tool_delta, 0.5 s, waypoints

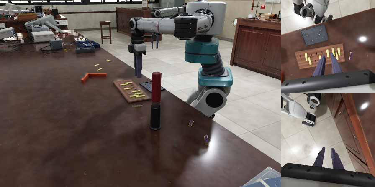R 114 371 1772, 0 100 0, -99 0 13, 27. L -13 374 1098, 1 100 0, 33 0 -94, 23. Base. Camera 489, 0 40 91, 100 0 0

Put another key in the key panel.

R496497500500499501500 L499495500500500501500 B500500677
